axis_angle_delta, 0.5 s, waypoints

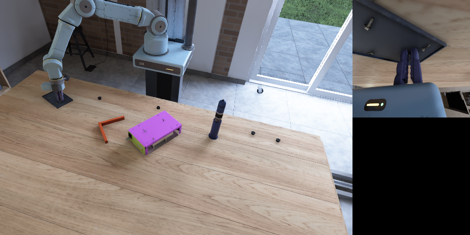R 548 -380 17, 21 7 -98, -35 94 -1, 6. Base. Camera 1325 427 825, -71 -14 -69, -26 96 7

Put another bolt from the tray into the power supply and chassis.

position: 0.1 2.3 8.9; rotation: -0.03 0.06 1.00 9.0; gripper: 0.0
